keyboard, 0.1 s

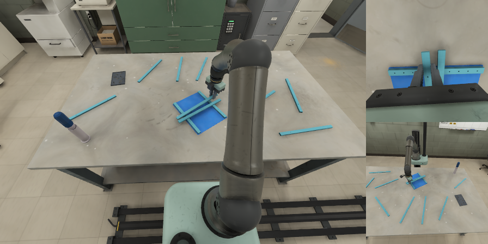R 183 627 638, 2 100 2, 60 0 -80, 16. Base. Camera 670, 0 82 57, 100 0 0

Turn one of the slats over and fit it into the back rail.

> a1 f1 s1 x16
